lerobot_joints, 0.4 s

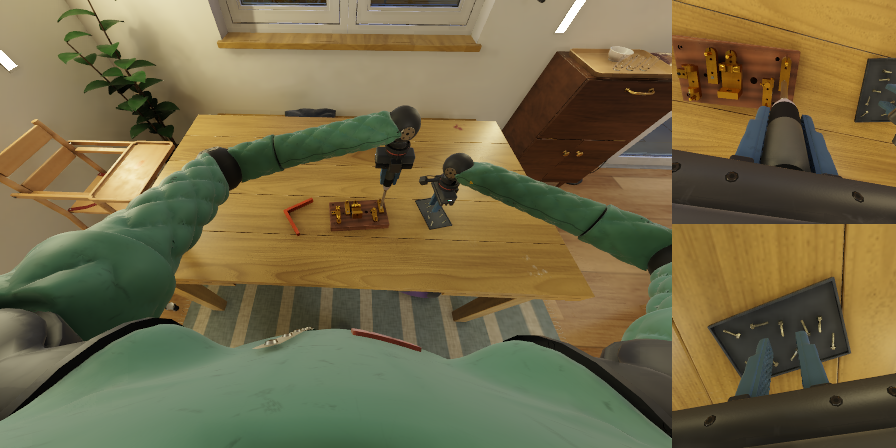R joints 47 58 -68 105 -116 80 -52, 693 -367 43, 0 0 -100, 99 11 0, 26. L joints 64 14 -77 100 66 -100 81, 676 -154 199, -1 -1 -100, 0 -100 1, 31. Torso joints 777. Camera 134 -2 762, 54 3 -84, 4 -100 0
{"right_j1.pos": 46.6, "right_j2.pos": 57.9, "right_j3.pos": -68.1, "right_j4.pos": 104.5, "right_j5.pos": -115.8, "right_j6.pos": 79.9, "right_j7.pos": -51.7, "right_grip.pos": 23, "left_j1.pos": 63.9, "left_j2.pos": 13.5, "left_j3.pos": -76.6, "left_j4.pos": 99.6, "left_j5.pos": 65.6, "left_j6.pos": -99.9, "left_j7.pos": 80.7, "left_grip.pos": 28, "t1.pos": 776.9}

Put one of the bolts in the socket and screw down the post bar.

{"right_j1.pos": 46.6, "right_j2.pos": 57.9, "right_j3.pos": -68.1, "right_j4.pos": 104.5, "right_j5.pos": -115.8, "right_j6.pos": 79.8, "right_j7.pos": -51.7, "right_grip.pos": 23, "left_j1.pos": 63.6, "left_j2.pos": 13.5, "left_j3.pos": -76.8, "left_j4.pos": 99.4, "left_j5.pos": 65.1, "left_j6.pos": -99.5, "left_j7.pos": 80.5, "left_grip.pos": 19, "t1.pos": 777.0}
